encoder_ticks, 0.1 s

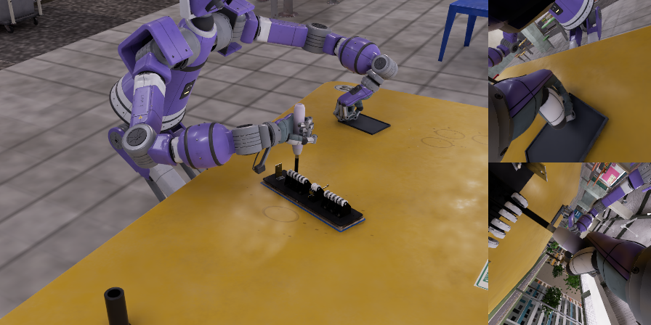R joints 70 52 -30 95 -48 48 23, 612 -159 169, 86 50 -7, -50 86 -4, 0, tips 35 65 102, 20 40 65, 6 39 65, -10 37 59. L joints 103 48 -75 67 114 -101 -115, 494 273 -1, -4 -5 -100, 69 72 -6, 0, tips 18 -41 106, 19 -54 107, 6 -45 63, -10 -43 56. Torso joints 297. Base. Camera 1275 -1522 905, -49 73 -48, 84 54 -3
2846,2644,1705,3127,1503,2590,2305,0,35,65,102,20,40,65,6,39,65,-10,37,59,3225,2594,1191,2805,3349,895,742,0,18,-41,106,19,-54,107,6,-45,63,-10,-43,56,297,0,0,2048

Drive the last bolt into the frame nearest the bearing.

2843,2636,1705,3117,1502,2594,2291,0,34,65,101,21,46,58,6,47,59,-11,44,53,3224,2593,1189,2803,3345,898,740,0,18,-45,104,20,-51,105,6,-45,63,-10,-43,56,297,0,0,2048
